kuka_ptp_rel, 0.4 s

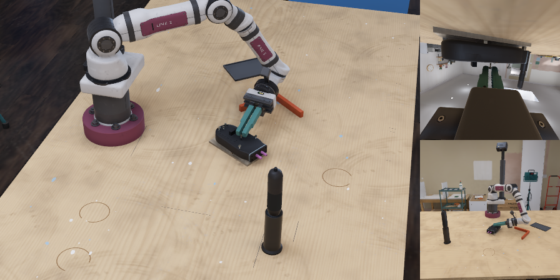R joints -29 75 72 -91 122 -66, 368 -3 61, -19 -96 -23, 98 -19 0, 6. Camera 686 -1460 1160, -21 77 -60, 96 26 -1

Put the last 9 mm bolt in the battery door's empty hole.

PTP_REL {A1 0.02, A2 1.29, A3 -1.63, A4 0.01, A5 0.64, A6 -0.47}
GRIP(0.3)
